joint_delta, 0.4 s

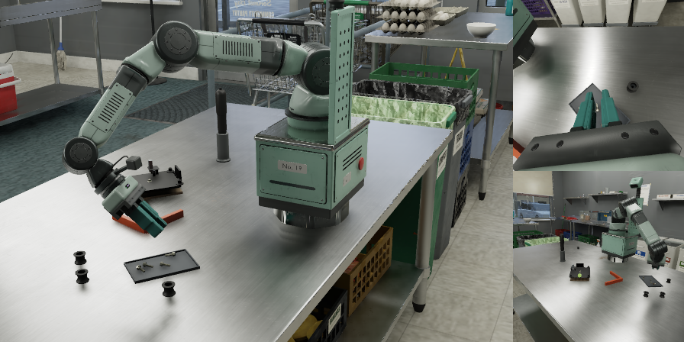R joints -44 73 26 67 4 79 41, 174 432 106, -68 -22 -70, -31 95 0, 15. Camera -629 1469 713, 44 -83 -35, -88 -47 -2

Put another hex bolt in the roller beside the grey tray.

R470679502251492699441500
